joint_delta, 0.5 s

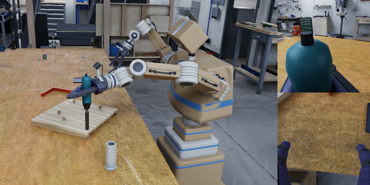R joints 163 50 -115 127 -78 16 -106, 427 -317 923, 53 0 -85, 0 -100 0, 126, tips 0 -75 146, 0 74 147. L joints 130 28 -125 59 -30 -32 -135, 772 416 1051, 93 35 -9, 35 -94 1, 0, tips 0 -23 143, 0 -30 157. Torso joints 257. Base. Camera 865 1434 1440, -31 -88 -35, -95 31 5

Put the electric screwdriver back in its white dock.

R492500495488503494488500t500501500i500500500 L493488502478498513496500t506466467i494557481 B455526552
